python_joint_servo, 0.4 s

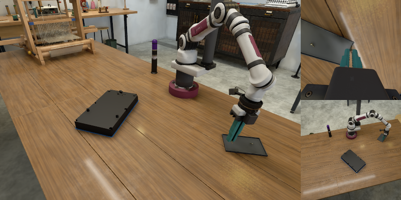R joints -66 51 79 -27 63 -7, 224 415 56, 10 -11 -99, 87 -48 14, 6. Camera 803 615 538, -57 -64 -52, -75 66 1
arm.servo_j([-1.146, 0.895, 1.376, -0.466, 1.102, -0.117])
arm.gripper.move(0.006)

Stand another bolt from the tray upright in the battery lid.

arm.servo_j([-1.017, 0.903, 1.359, -0.663, 1.314, -0.259])
arm.gripper.move(0.000)
